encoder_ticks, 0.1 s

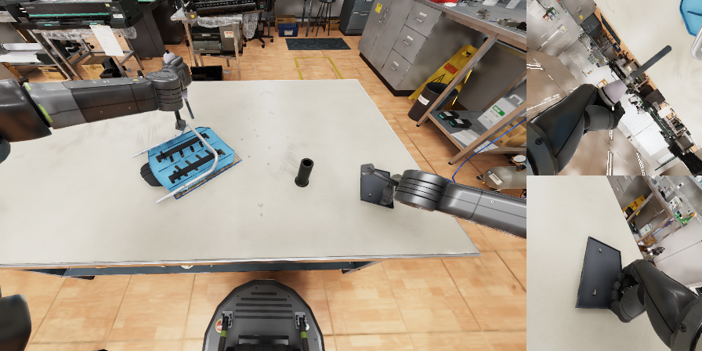R joints 91 75 -104 126 36 -82 101, 434 -382 759, -1 -6 -100, 76 -65 3, 0, tips 17 40 107, 19 54 108, 6 43 74, -10 40 66, -21 39 60. L joints 115 39 -116 85 15 -56 9, 746 322 999, 61 79 -10, -78 61 13, 0, tips 36 -63 103, 20 -36 70, 5 -34 70, -9 -31 65, -21 -29 64. Torso joints 186. Base. Camera 152 1 1260, 59 1 -80, 1 -100 0
3085,2905,869,3484,2462,1115,3196,0,17,40,107,19,54,108,6,43,74,-10,40,66,-21,39,60,3352,2488,727,3014,2220,1413,2150,0,36,-63,103,20,-36,70,5,-34,70,-9,-31,65,-21,-29,64,186,0,0,2048

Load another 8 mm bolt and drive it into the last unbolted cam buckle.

3086,2907,870,3486,2465,1114,3192,0,17,42,106,19,51,108,6,44,75,-10,41,65,-21,39,60,3354,2489,728,3015,2226,1414,2148,0,34,-65,102,21,-46,54,5,-46,58,-10,-44,53,-22,-41,48,186,0,0,2048
